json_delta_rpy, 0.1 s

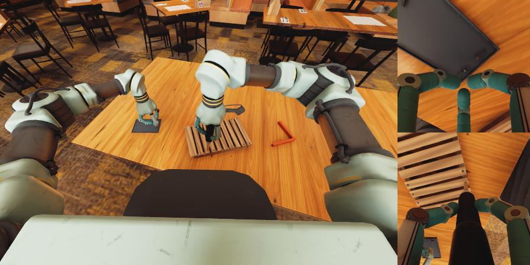R 398 -30 187, 1 0 -100, -86 50 -1, 22, tips 0 -15 146, 22 12 146, -13 8 146. L 554 253 43, -11 -10 -99, 94 -33 -7, 11, tips 0 14 133, 12 -7 133, -12 -7 133. Base. Camera 100 3 594, 58 1 -81, 2 -100 0

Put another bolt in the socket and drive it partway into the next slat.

{"right": {"position": {"x": 0.0, "y": 0.5, "z": -1.2}, "grip": 0.05}}
